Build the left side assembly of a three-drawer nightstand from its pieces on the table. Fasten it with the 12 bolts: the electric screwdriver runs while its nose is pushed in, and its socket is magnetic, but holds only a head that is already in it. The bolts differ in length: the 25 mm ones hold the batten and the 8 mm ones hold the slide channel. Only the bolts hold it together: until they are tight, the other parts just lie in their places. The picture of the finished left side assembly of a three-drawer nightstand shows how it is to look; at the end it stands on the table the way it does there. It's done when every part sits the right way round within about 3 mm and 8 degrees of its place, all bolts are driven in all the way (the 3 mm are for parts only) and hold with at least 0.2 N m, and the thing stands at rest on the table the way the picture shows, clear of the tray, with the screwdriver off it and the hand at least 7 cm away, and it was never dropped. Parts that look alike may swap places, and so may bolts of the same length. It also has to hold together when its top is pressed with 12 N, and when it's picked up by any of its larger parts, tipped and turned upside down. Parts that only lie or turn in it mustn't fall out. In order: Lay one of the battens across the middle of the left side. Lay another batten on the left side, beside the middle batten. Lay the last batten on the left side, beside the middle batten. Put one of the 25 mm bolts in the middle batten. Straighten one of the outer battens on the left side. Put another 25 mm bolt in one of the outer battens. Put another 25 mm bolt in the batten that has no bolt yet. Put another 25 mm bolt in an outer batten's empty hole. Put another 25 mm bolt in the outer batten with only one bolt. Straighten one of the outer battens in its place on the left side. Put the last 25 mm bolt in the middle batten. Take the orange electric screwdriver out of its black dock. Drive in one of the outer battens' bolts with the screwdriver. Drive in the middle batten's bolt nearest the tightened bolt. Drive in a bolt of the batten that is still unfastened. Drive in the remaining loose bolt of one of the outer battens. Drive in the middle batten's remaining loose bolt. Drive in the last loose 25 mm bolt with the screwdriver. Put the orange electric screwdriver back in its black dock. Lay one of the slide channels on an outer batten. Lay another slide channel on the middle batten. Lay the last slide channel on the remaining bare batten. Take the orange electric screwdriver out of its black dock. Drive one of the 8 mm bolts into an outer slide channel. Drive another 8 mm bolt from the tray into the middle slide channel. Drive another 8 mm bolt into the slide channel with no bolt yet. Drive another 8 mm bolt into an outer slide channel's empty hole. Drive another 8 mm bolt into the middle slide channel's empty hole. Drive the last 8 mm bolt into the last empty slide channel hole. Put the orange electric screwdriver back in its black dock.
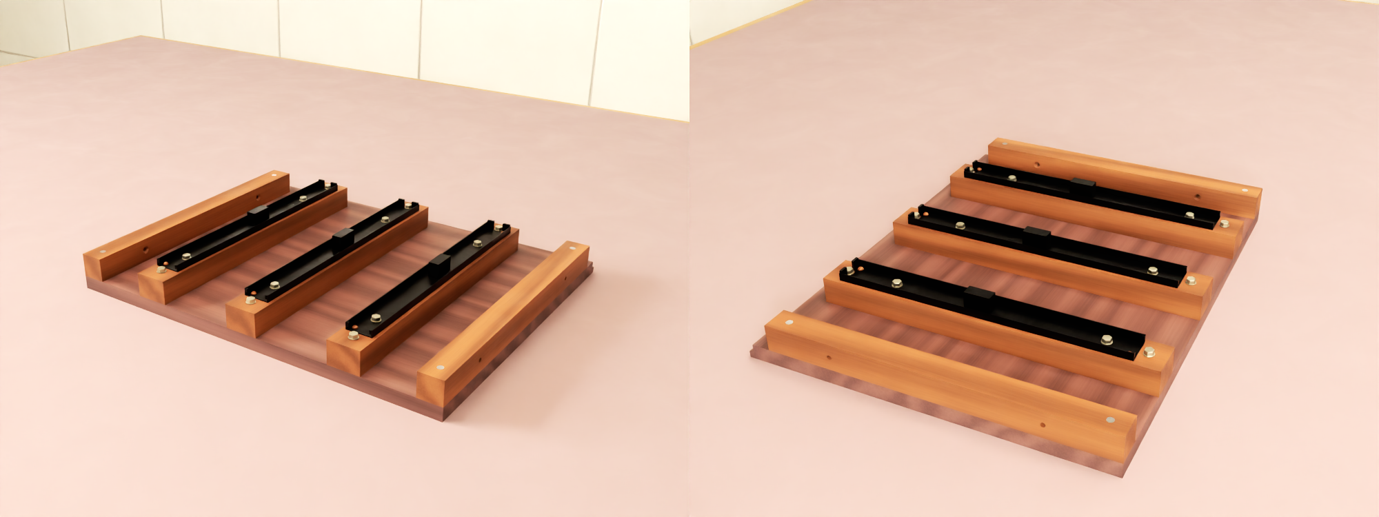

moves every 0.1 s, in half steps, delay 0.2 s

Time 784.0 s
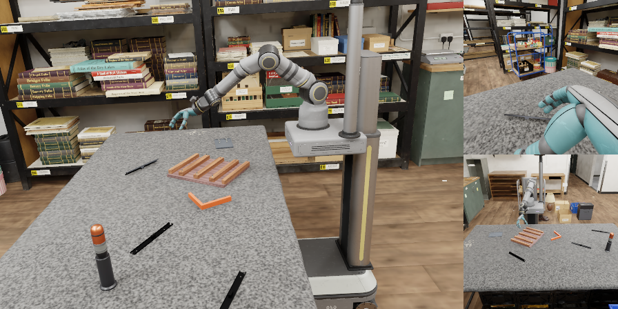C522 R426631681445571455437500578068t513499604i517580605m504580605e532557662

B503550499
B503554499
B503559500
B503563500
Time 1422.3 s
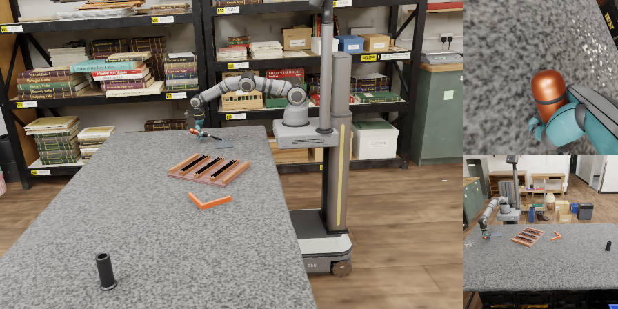C522 R444680779522580445477559577000t513532602i517539604m503535601e513600764

hold
hold
hold
hold
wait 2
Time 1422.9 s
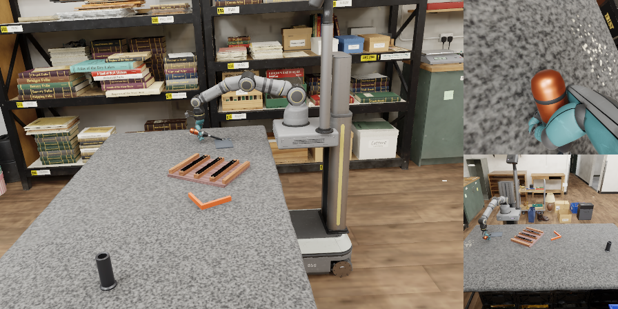C522 R444680779522580445477559577000t513532602i517539604m503535601e513600764

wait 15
Rt503519492
hold
hold
hold
hold
Rt504518493
hold
hold
hold
hold
R502496500
R504496500
R508496499
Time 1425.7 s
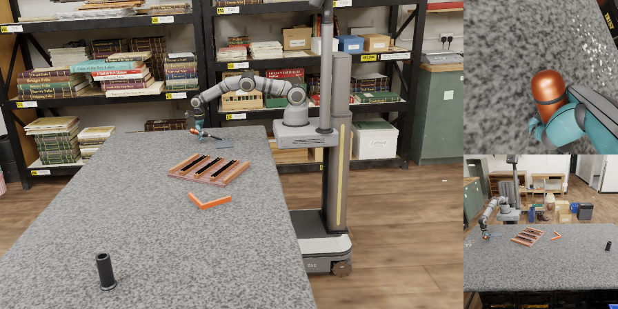C522 R444680779522580445477559577000t513533602i517539604m503535601e513600764

R510498499
R512498499
R512498499
R512496499
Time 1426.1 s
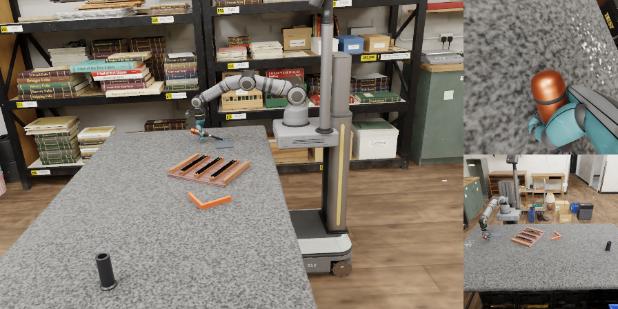C522 R445680779522580445477559577000t513533602i517539604m503535601e513598764

R512496499
R512496501
R510496501
R512498501
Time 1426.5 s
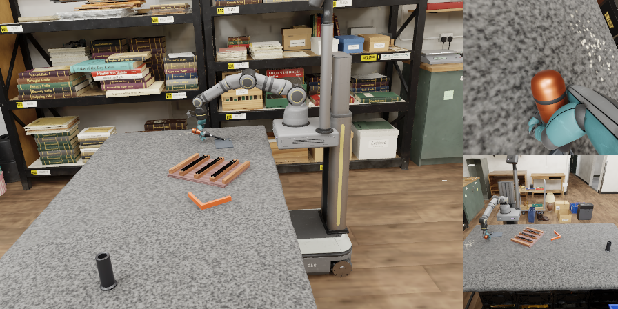C522 R447680779522580445477559577000t513533602i517539604m503535601e514596763

R510498499
R512498499
R512498499
R512498501
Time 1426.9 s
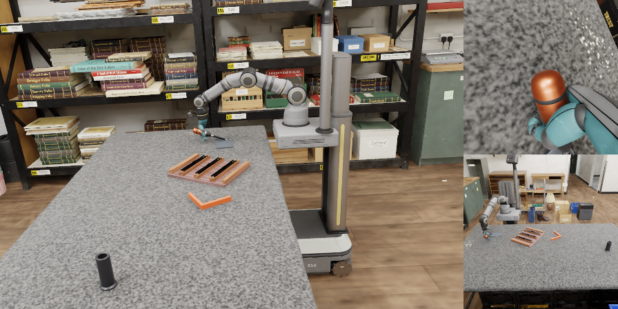C522 R449680778522580445477559577000t513533602i517539604m503535601e515594763

R512498501
R512498503
R510498503
R508496503
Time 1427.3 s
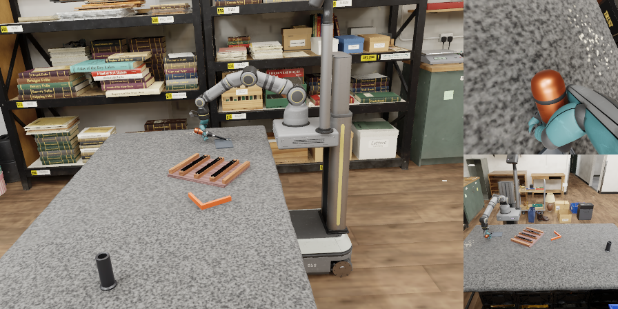C522 R450680778522580445477559577000t513533602i517539604m503535601e515592762

hold
R498496500
R494498499
hold
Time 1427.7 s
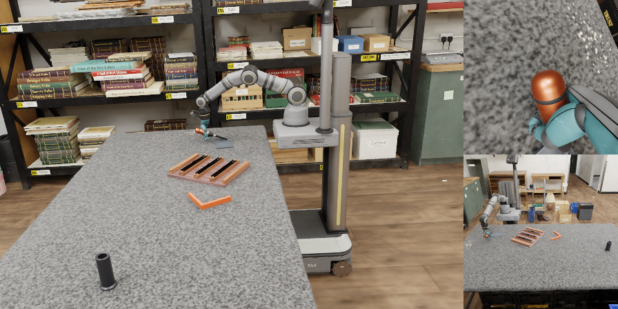C522 R452680779522580445477559577000t513533602i517539604m503535601e516591762

R496498500
R498498500
hold
hold
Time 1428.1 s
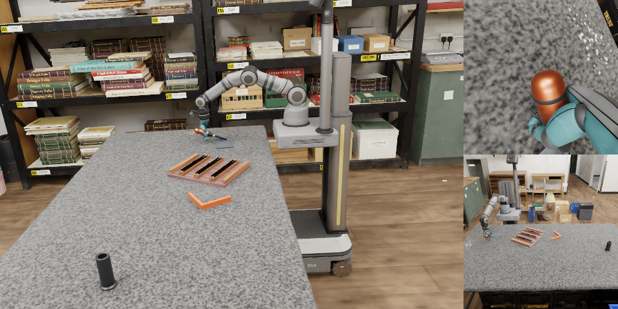C522 R451680778522580445477559577000t513533602i517539604m503535601e516592762

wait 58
R502498502
hold
R504498504
R506498503
R508498503
R508496503
R506496501
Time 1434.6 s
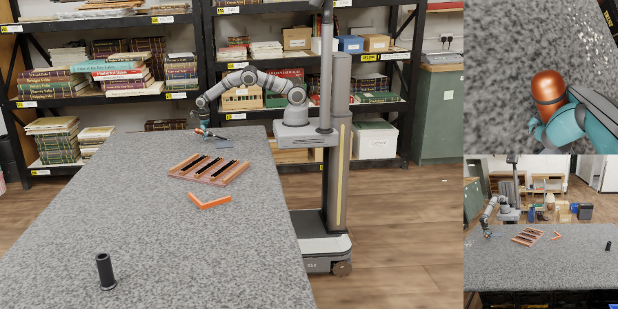C522 R451680778522580445477559577000t513533602i517539604m503535601e516592762

R506496501
R506496501t504519492
R506496501
R506498501
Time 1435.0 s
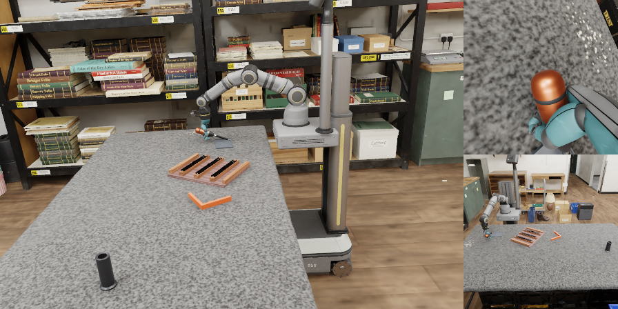C522 R452680779522580445477559577000t513533602i517539604m503535601e516590762

R506498501
R506498501
R506498501
R506498501
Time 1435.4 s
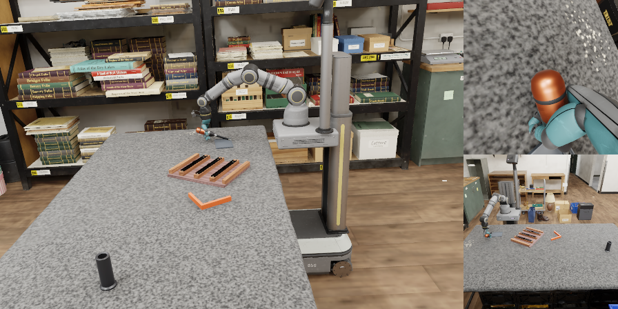C522 R453680779522580445477559577000t513533602i517539604m503535601e517590762

R506498501
R506498501
R500498500
hold
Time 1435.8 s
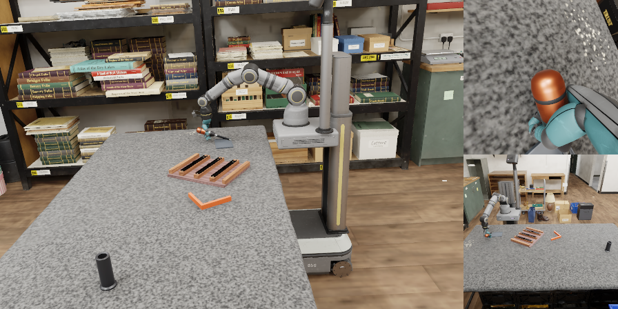C522 R454680779522580445477559577000t513533602i517539604m503535601e517589762

hold
hold
hold
hold
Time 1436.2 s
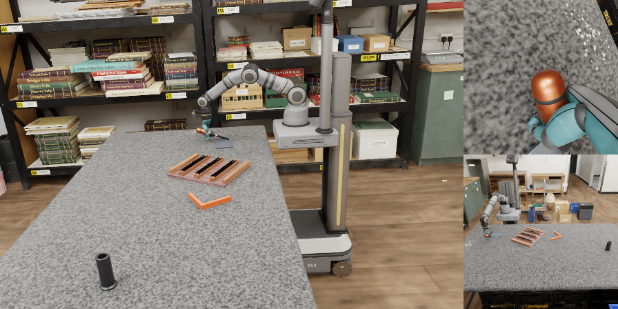C522 R454680779522580445477559577000t513533602i517539604m503535601e517589762

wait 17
Rt504518493
hold
hold
hold
hold
hold
hold
hold
hold
hold
hold
R498496502
R498494502
R496490502
R494484501
R494480503
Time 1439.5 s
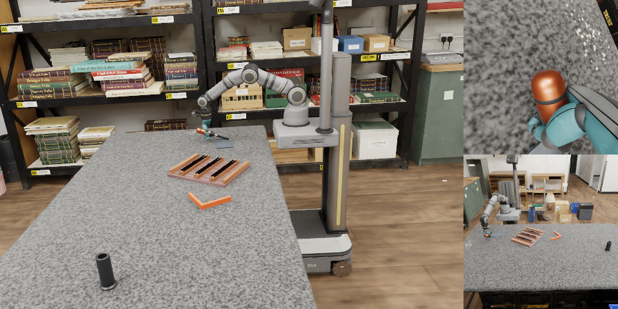C522 R454680779522580445477559577000t513533602i517539604m503535601e517589762

R497476508
R502474516
R507474525
R509478529
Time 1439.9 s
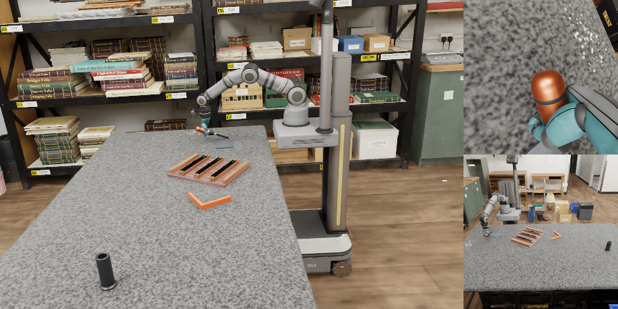C522 R453677779522580445477559577000t513533602i517539604m503535601e517589762

R511482527
R508488519
hold
hold
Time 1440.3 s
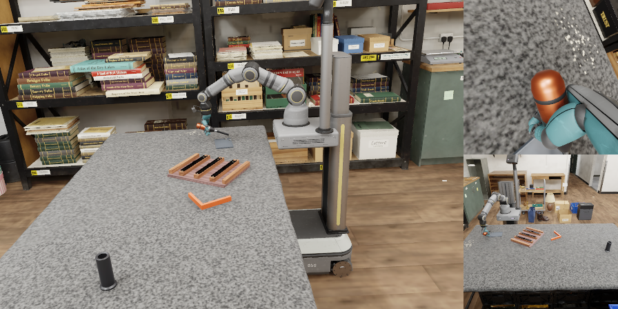C522 R454674783522580445477559577000t513533602i517539604m503535601e518587764

R500496502
hold
hold
hold
hold
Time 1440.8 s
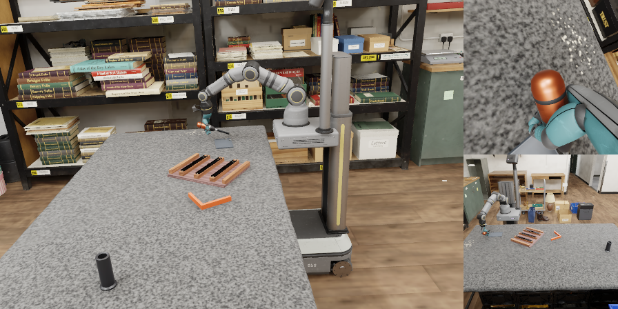C522 R454673784522580445477559577000t513533602i517539604m503535601e518586764

hold
hold
hold
hold
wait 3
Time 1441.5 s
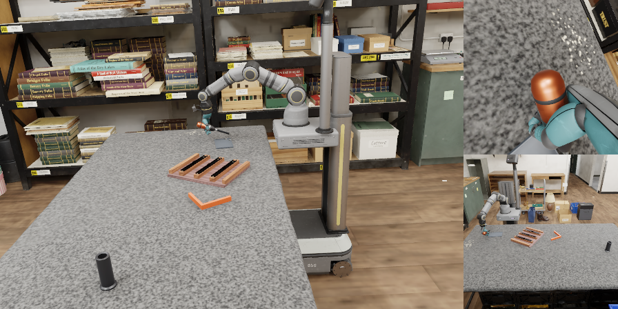C522 R454673784522580445477559577000t513533602i517539604m503535601e518586764

hold
hold
hold
hold
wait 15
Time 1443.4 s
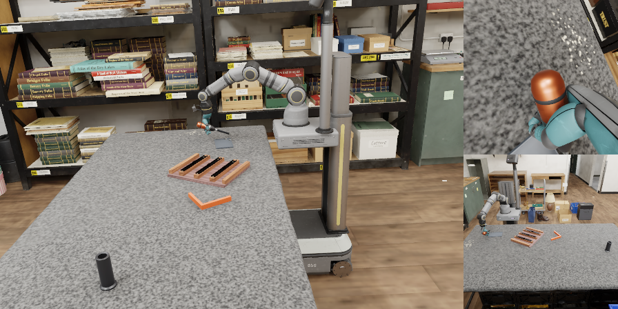C522 R454673784522580445477559577000t513533602i517539604m503535601e518586764

hold
hold
hold
hold
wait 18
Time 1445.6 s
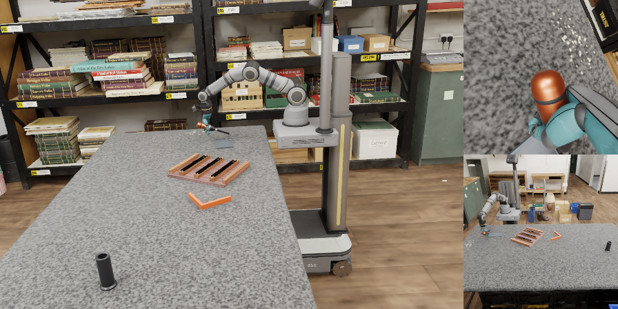C522 R454673784522580445477559577000t513533602i517539604m503535601e518586764

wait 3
R500490500
R500482498500500502500t504519492
R499470488500498504500
R497462476503496508500
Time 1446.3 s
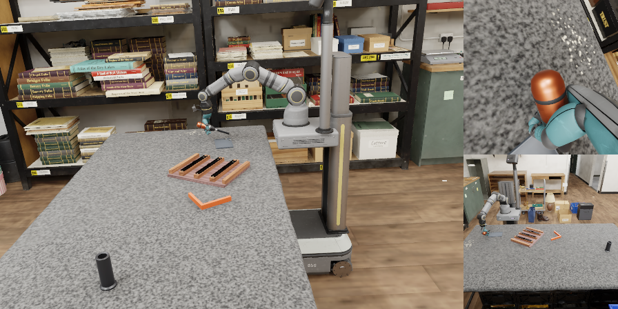C522 R454673784522580445477559577000t513533602i517539604m503535601e518586764

R493458459504492514500
R493460442504490520500
R490464429503488524500
R489468421503488526500
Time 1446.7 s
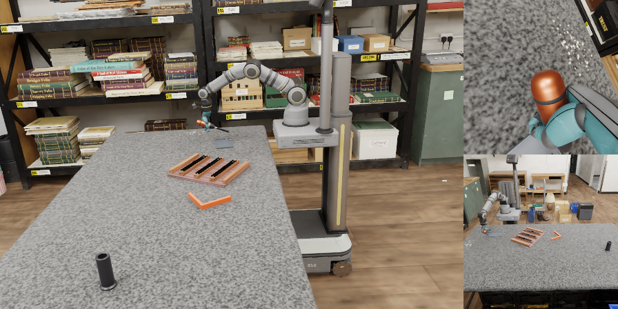C522 R454669781520582446474558577000t513533602i517539604m503535601e521582762

R486472417501488526500
R488472415501488526500
R488472415501488526500
R488472417501488526500
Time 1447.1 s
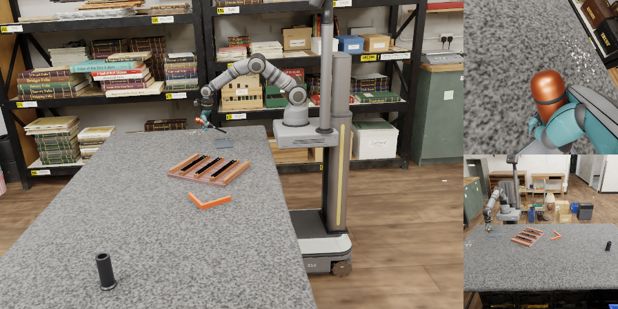C522 R452664769512585448461552576000t513533602i517539604m503535601e526575757

R489472419501488528500
R489474419499490526500
R489474419499490528500
R487476419499490526500
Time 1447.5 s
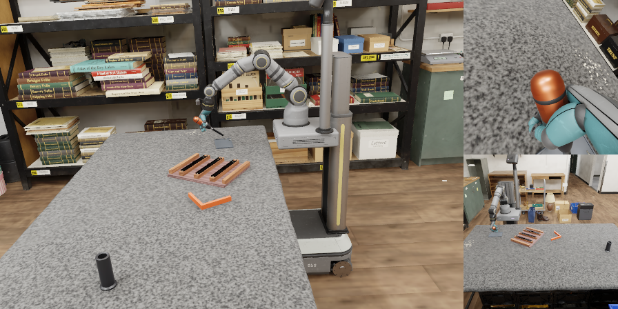C522 R450660756504586449449545573000t513533602i517539604m503535601e531570752

R485476419497490527500
R484476417497490527500
R487478419497492527500
R489478419495492527500
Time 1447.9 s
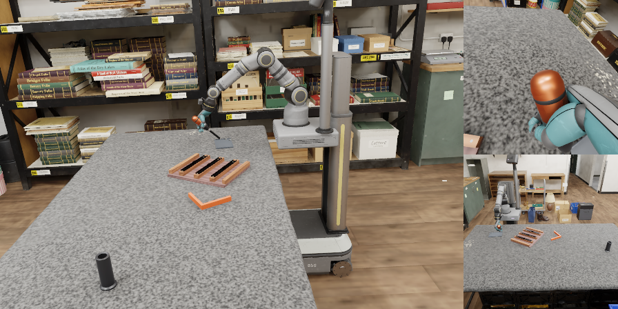C522 R447656743494586449439537570000t513533602i517539604m503535601e535568748

R489478419495492527500
R489480419495492525500
R489482419493494525500
R491484419493494525500
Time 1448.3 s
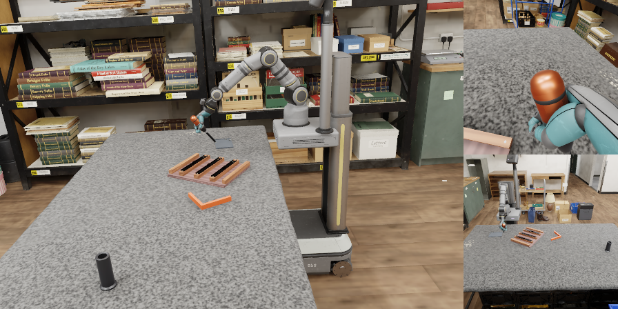C522 R445653730484583446431530566000t513533602i517539604m503535601e538566744

R491484419493494525500
R488484417493494525500
R486484417491494525500
R486484417491494525500
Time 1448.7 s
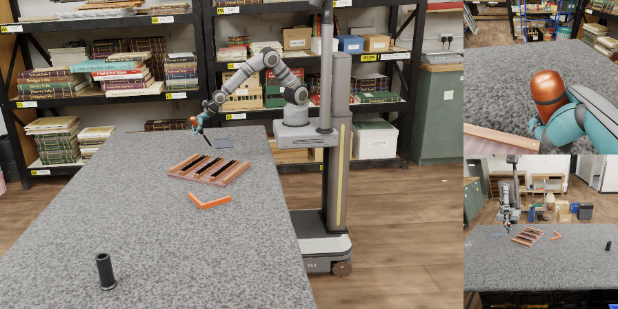C522 R443651717475578443425522563000t513533602i517539604m503535601e540567739

R486486417489494523500
R487484419489496523500
R487486419489496523500i498481488
R489488421489496523500
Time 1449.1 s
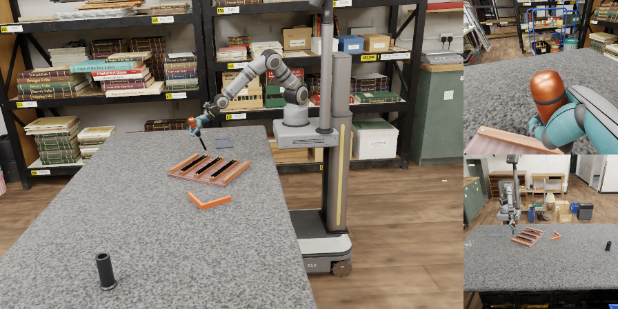C522 R440649703467571438421515560000t513533602i517539604m503535601e541569732

R489488421487496524500i498481489
R489486423486496522500i498482489
R487486423486498520500
R487486423486498520500
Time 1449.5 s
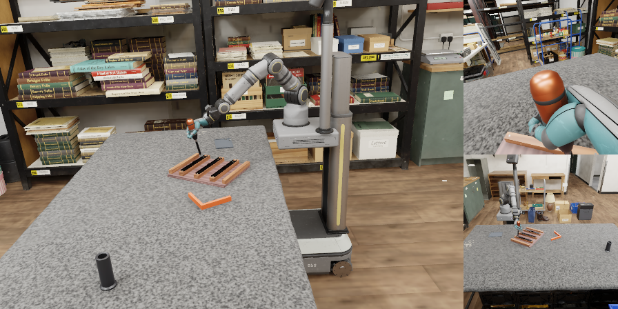C522 R438647690460563433418508557000t512533602i517538603m503535601e541573725

R487484425486498518500
R488484431486498518500
R492486447489498513500
R494488462493498509500t505519492
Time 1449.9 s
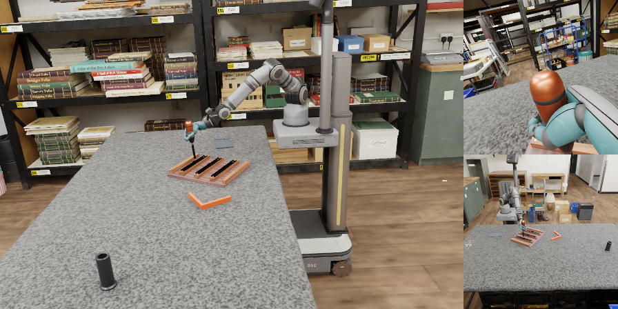C522 R436645677455553428417504555000t512533602i517538603m503535601e542579718

hold
R499494492498500502500
hold
R500498502
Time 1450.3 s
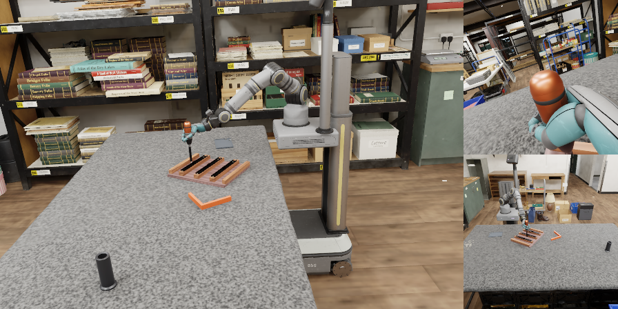C522 R434643670452546425416501554000t512533602i517538603m503535601e542583715

hold
hold
hold
hold
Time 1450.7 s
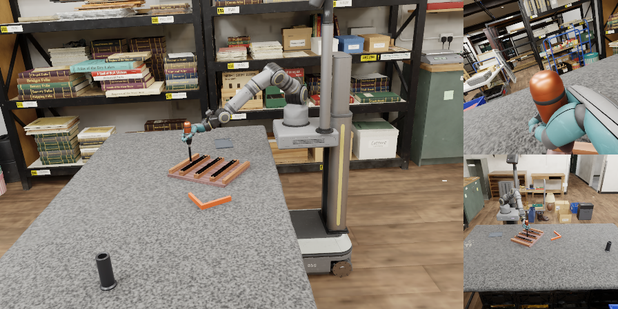C522 R434643670452546425416501555000t512533602i517538603m503535601e542583714

hold
hold
hold
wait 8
Rt506519492
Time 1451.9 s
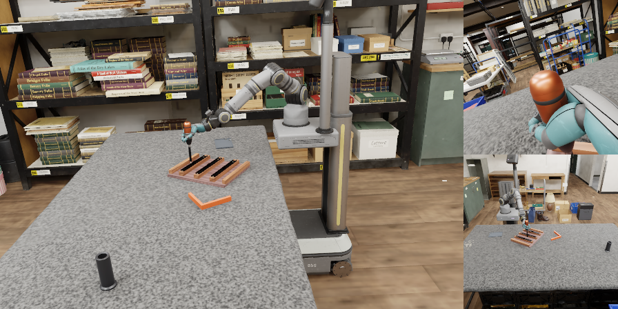C522 R434643670452546425416501555000t512533602i517538603m503535601e542583714

hold
hold
hold
hold
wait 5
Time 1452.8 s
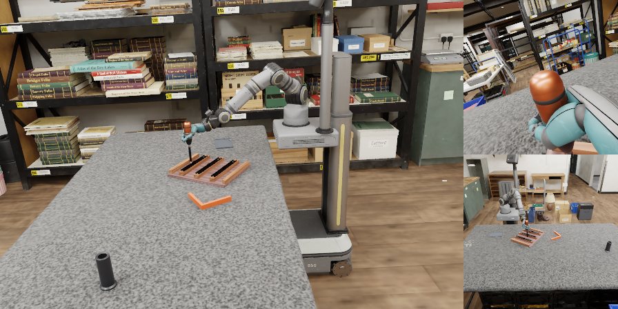C522 R434643670452546425416501555000t513533602i517538603m503535601e542583714

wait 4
R496500498
R489502495
R483506490498500500500
R478510486
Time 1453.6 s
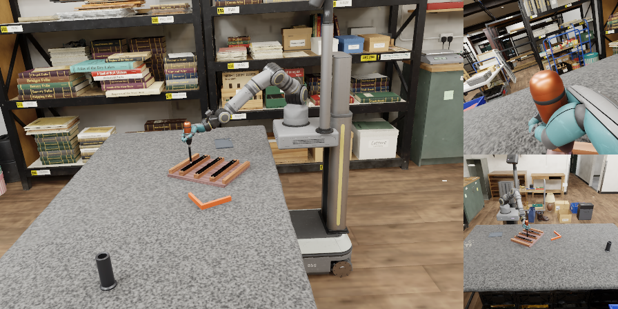C522 R434643670452546425416501555000t513533602i517538603m503535601e542583714

R480514486
R485516490
R490512497
R494508501
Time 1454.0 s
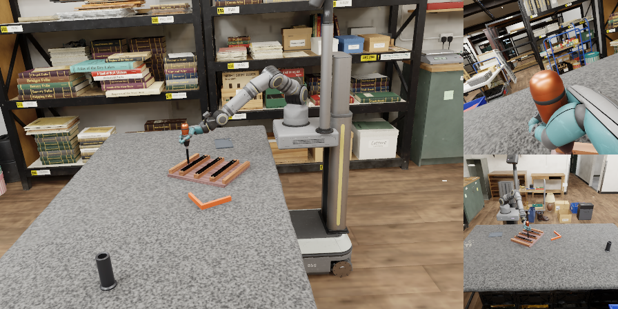C522 R431645667452545425416502554000t513533602i517538603m503535601e540587713

hold
hold
hold
Ri498482490
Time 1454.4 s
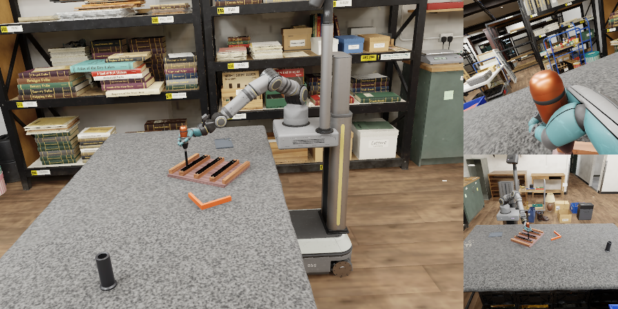C522 R430647667452545425416502555000t513533602i517538603m503535601e538589712

hold
Ri498482489
hold
R500498502500500498500i498482489
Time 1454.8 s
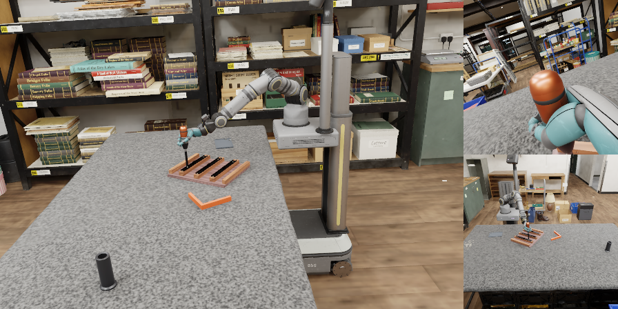C522 R430647667452545425416502555000t513533602i517539603m503535601e538589712

Ri498482489
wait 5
R500498504
hold
R498500504
R498502502
R498502502
R498502502
R498502502
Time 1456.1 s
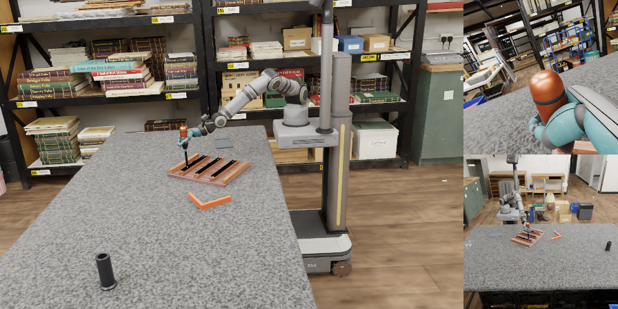C522 R429647667452545425416502555000t513533602i517538603m503535601e538589713

hold
R498502502
R498502504
R499502506
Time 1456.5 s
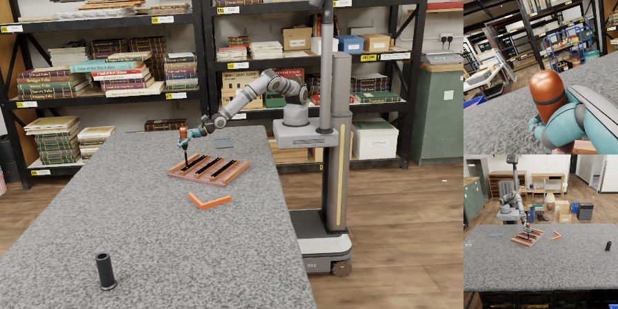C522 R429648667452545425416502554000t513533602i517538603m503535601e537590713

R497502506
R497502506
R496502504
R496504504
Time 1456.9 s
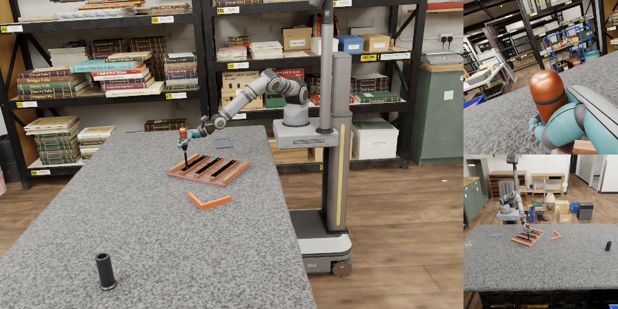C522 R429649667452545425416502554000t513533602i517538603m503535601e537590713

R500498502
hold
hold
Rt504519492
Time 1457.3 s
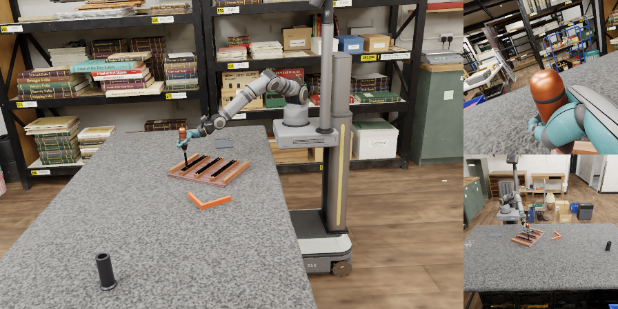C522 R428649667452545425416502555000t513533602i517538603m503535601e536591713

hold
hold
hold
R498498502
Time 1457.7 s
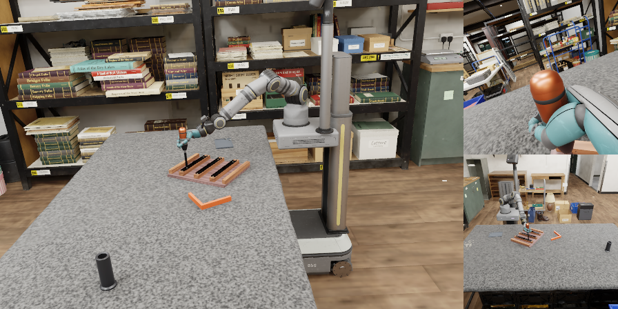C522 R428649667452545425416502555000t513533602i517538603m503535601e537590713

R498498500
R496500498
R500500496
R503500494
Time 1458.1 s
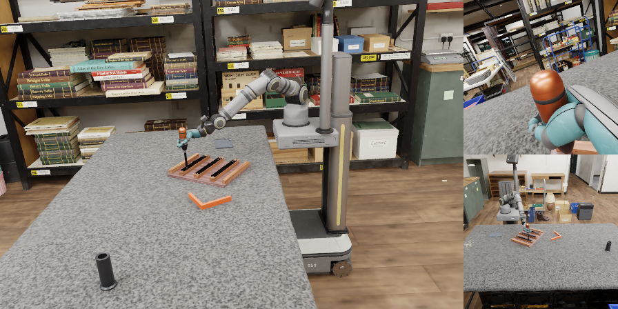C522 R428649667452545425416502555000t513533602i517538603m503535601e537591713

R507498493
R507498495
R508498497
Rt505519492
